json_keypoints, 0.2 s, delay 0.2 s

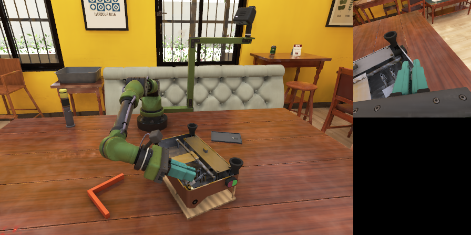R 616 94 149, 12 92 -38, 99 -13 0, 8. Camera 1075 -6 535, -90 12 -42, 13 99 1
{"arm": {"points": [601.7, -16.0, 194.0, 601.5, 96.0, 148.7, 629.6, 92.5, 148.6]}}

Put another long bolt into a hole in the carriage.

{"arm": {"points": [601.6, -16.0, 186.5, 605.6, 95.5, 141.2, 625.4, 93.0, 141.1]}}
